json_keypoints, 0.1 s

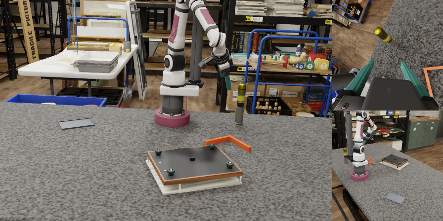R 100 227 237, -55 26 -79, 82 30 -48, 70. Camera 1596 27 608, -94 -3 -33, -5 100 4
{"arm": {"points": [166.8, 195.7, 332.2, 63.0, 213.2, 259.0, 137.6, 240.5, 215.7]}}

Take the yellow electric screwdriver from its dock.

{"arm": {"points": [147.6, 214.3, 338.4, 46.4, 222.3, 260.0, 118.6, 262.5, 223.1]}}
